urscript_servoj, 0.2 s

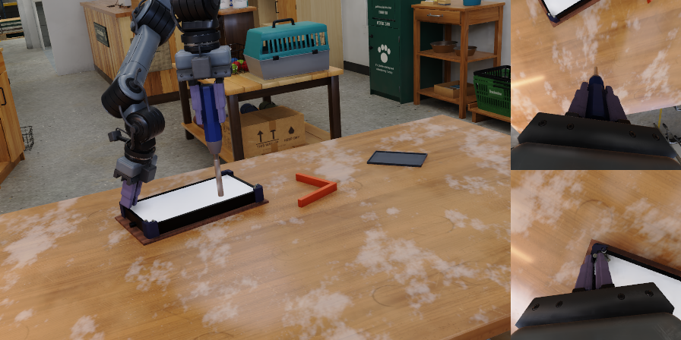R joints 47 -10 -80 38 -60 -60 4, 479 2 54, 23 -32 -92, -86 -50 -4, 8. L joints 107 62 -125 118 -69 -2 -161, 400 339 306, 0 1 -100, -83 56 0, 30. Torso joints 573. Base. Camera 867 1295 583, -47 -81 -35, -84 53 -10
servoj([0.8183, -0.1683, -1.4017, 0.6688, -1.0522, -1.0420, 0.0659]) # right
rq_move(233) # right
servoj([1.8745, 1.0802, -2.1745, 2.0548, -1.2124, -0.0323, -2.8090]) # left
rq_move(174) # left
set_torso([0.573])
set_base([0.000, 0.000, 0.0000])

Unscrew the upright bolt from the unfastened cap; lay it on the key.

servoj([0.8181, -0.1713, -1.4020, 0.6653, -1.0506, -1.0419, 0.0648]) # right
rq_move(241) # right
servoj([1.8766, 1.0809, -2.1737, 2.0554, -1.2145, -0.0311, -2.8089]) # left
rq_move(255) # left
